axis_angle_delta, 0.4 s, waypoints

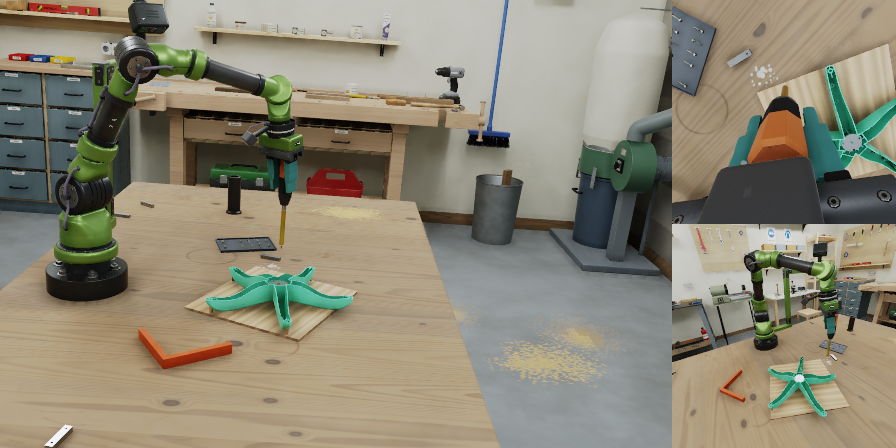R 408 147 224, 9 13 -99, 82 -57 0, 36. Camera 527 -1404 626, 1 95 -30, 100 2 7

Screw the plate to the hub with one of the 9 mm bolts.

position: 1.5 -8.0 1.4; rotation: -0.52 -0.84 -0.17 0.1; gripper: 2.6
